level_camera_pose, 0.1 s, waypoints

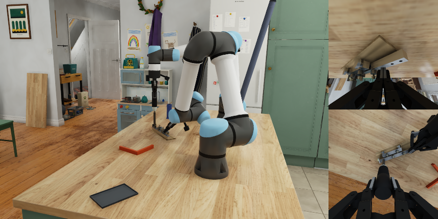R -61 272 1708, 0 100 0, 10 0 -99, 33. L 16 470 1569, -62 76 20, -32 0 -95, 0. Camera 522, 0 21 98, 100 -1 0
R485568677500600500510500401033 L504617642438576520468500405000

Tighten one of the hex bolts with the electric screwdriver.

R485569677500600500509500400023 L504618642439577521469501405000
